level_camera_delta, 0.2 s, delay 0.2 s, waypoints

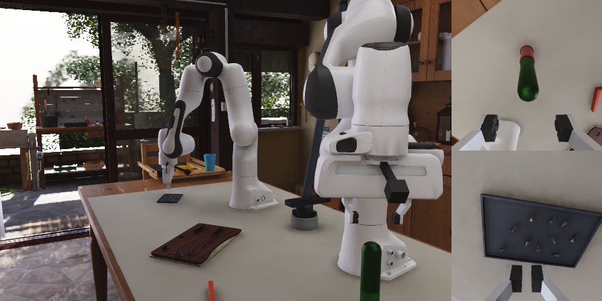R -282 425 1840, 0 100 1, 7 1 -100, 9. L 250 202 632, -1 100 0, -100 -1 8, 58. Camera 487, 0 14 99, 100 1 0

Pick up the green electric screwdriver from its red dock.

R498507505500450500501 L500500500
